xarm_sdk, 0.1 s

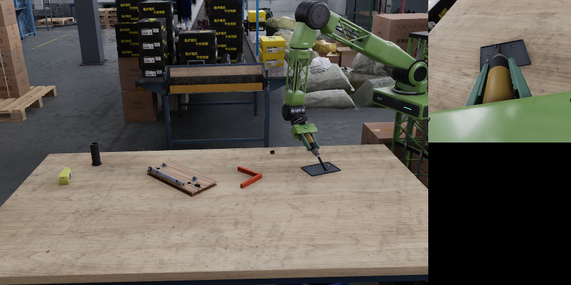R 760 185 69, 4 86 -51, 100 0 8, 34. Base. Camera 1839 1749 845, -33 -87 -37, -93 36 -3
arm.set_servo_cartesian([760.1, 184.5, 69.1, 170.8, -59.2, 97.6])
arm.set_gripper_position(279)
base.move(0.0, 0.0, 0.0)

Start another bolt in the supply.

arm.set_servo_cartesian([760.0, 185.0, 65.0, 179.8, -61.2, 87.4])
arm.set_gripper_position(196)
